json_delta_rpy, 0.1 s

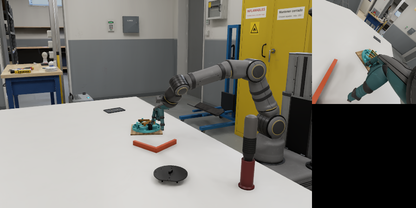R 522 -168 80, 17 2 -98, 4 -100 -2, 59, tips 12 -10 103, 13 86 105, 5 36 62. Base. Camera 983 882 448, -39 -89 -23, -92 40 -1

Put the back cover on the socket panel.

{"arm": {"position": {"x": -0.2, "y": 0.6, "z": 0.2}}, "base": {"forward": 9.9, "left": 20.4, "turn_left": 0.0}}
